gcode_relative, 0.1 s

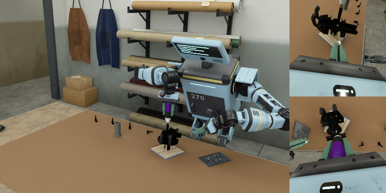R 529 -56 232, 1 0 -100, 26 -97 0, 35. L 487 102 141, 15 -82 -55, -98 -18 0, 4. Base. Camera 1859 638 822, -80 -51 -31, -54 84 2

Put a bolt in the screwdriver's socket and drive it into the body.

T1 G91 G1 X-1.0 Y0.8 Z-1.8 A0.1 B-0.1 C0.0 S0.2
T2 G91 G1 X0.0 Y0.0 Z0.0 A0.0 B0.0 C0.0 S0.3
